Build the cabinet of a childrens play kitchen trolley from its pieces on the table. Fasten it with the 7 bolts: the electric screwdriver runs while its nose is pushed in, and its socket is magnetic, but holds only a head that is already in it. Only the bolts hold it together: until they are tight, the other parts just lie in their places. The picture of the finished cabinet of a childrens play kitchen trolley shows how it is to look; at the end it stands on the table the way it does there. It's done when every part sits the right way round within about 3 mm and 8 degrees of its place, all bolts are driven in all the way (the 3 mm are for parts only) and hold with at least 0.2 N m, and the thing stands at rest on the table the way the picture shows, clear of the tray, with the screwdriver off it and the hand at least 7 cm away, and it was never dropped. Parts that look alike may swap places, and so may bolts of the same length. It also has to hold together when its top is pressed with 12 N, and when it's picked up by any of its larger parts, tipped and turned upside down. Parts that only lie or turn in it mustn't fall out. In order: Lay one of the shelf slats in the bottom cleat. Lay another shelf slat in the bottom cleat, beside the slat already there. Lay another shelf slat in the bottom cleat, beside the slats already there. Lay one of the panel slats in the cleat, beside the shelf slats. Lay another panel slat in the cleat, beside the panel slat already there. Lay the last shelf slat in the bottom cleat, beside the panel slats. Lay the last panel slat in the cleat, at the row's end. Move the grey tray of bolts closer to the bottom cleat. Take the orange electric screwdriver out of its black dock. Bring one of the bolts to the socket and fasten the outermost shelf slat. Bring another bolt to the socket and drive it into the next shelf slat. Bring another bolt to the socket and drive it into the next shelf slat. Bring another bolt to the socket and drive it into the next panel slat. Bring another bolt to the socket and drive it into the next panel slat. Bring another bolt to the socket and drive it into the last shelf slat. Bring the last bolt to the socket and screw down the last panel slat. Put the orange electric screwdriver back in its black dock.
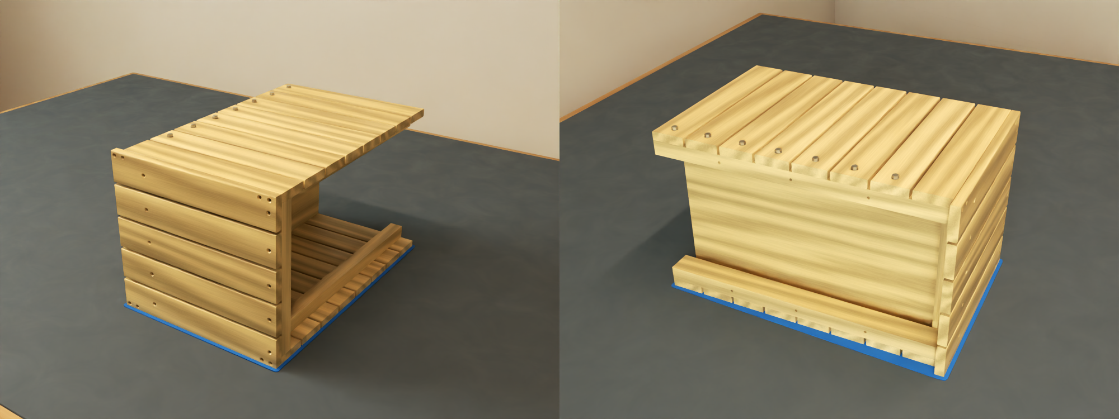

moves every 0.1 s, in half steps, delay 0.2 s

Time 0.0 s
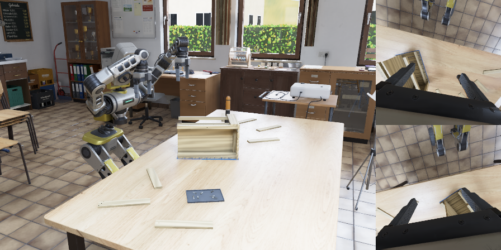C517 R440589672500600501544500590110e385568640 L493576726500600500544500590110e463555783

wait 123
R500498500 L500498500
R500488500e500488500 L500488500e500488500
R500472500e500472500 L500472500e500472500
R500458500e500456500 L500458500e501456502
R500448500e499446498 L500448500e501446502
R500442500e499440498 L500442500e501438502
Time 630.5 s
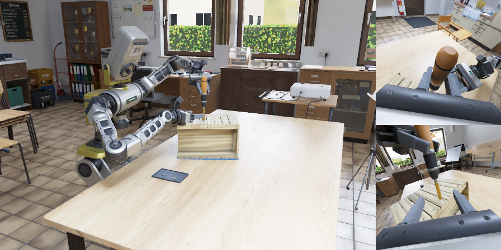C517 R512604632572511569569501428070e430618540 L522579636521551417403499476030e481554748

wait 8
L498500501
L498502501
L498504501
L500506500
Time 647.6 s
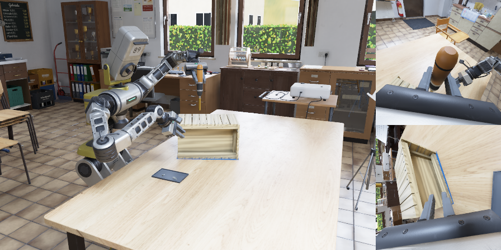C517 R494627614555569548480567428016e421612534 L516564636520551417403500476030e477548747

R461558462500564558500 L487468501
R460558460497568555500 L491476499
R462556460493572551500 L496486500
R460556460487574548500
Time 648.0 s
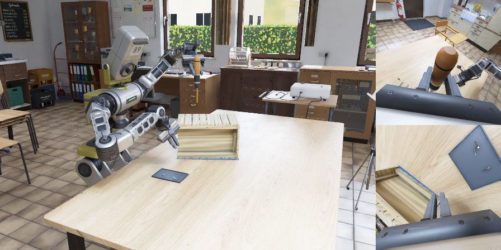C517 R486640606536588530426547452009e423612535 L512555636520551416403500476030e475545747

R461552464485568543500
R466546469484562535500e517508510
R473534476485548526500
R483520485490532517500
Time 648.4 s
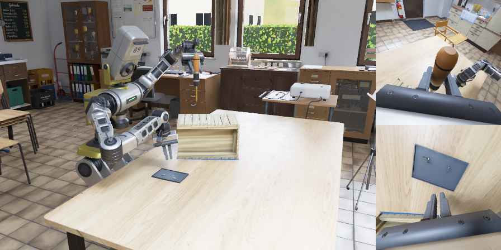C517 R477652597512599510401513497009e426614537 L512553636520551416403500476030e475544746

R492510490495518509500
hold
hold
hold
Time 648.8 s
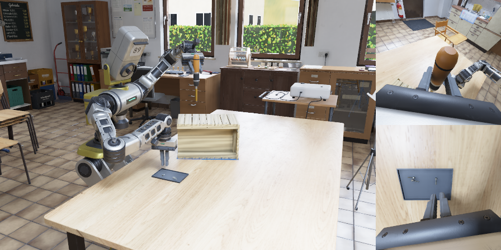C517 R473657593500600500403500523009e428615538 L512553636520551416403500476030e475545746

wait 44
R499502498
R498508494
R497514488
R497524482
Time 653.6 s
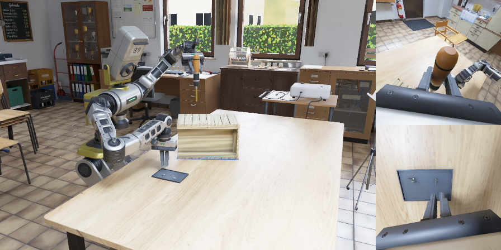C517 R473657593500600500403500524009e428615538 L512553636520551416403500476030e475545746

R495530478500502500505
R496532480
R498528486500500500497
R500520494
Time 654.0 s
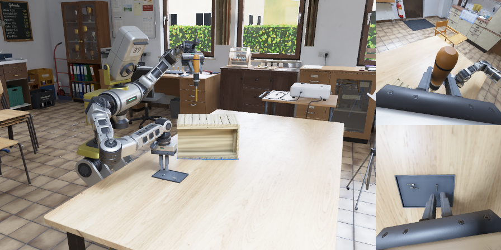C517 R472662590500600500403500524014e424616537 L512553636520551416403500476030e475545746

R499512498
R500506500
hold
hold
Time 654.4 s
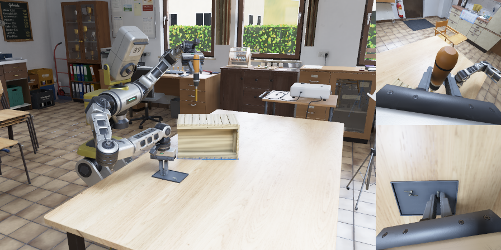C517 R472666588499600500403499524011e422617536 L512553636520551416403500476030e475545746

hold
hold
hold
R500504500500500500490
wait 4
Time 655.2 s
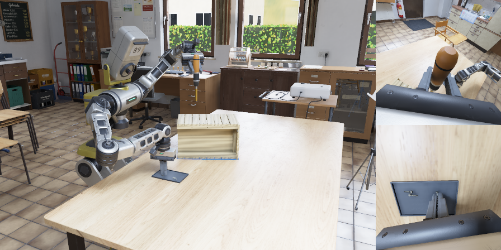C517 R472666588499600500403500524001e422617536 L512553636520551416403500476030e475545746

hold
hold
hold
hold
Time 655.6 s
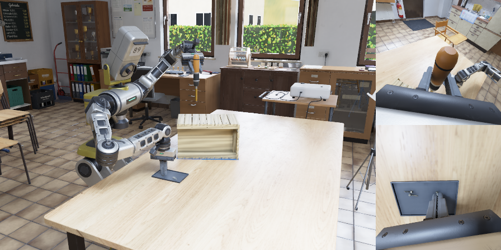C517 R472666588500600500403500524001e422617536 L512553636520551416403500476030e475545746

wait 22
R500498500
R500492500
R503480503502496499500
R506470508505488496500
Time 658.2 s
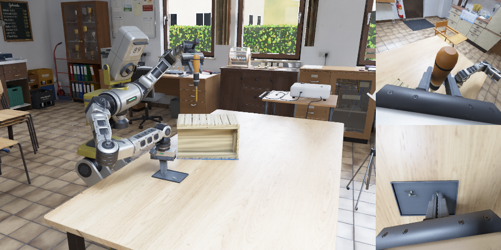C517 R472666588499600500403499524002e422617536 L512553636520551416403500476030e475545746

R511462517509472490500
R519458525515458483500
R525454535521444476500
R529450540522436469500
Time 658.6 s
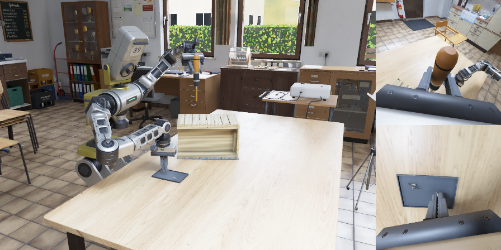C517 R473661590503600504401502514002e422615536 L512553636520551416403500476030e475545746

R530448542520432464500
R528448542516430459500
R529450544514432455500
R531450544513434452500
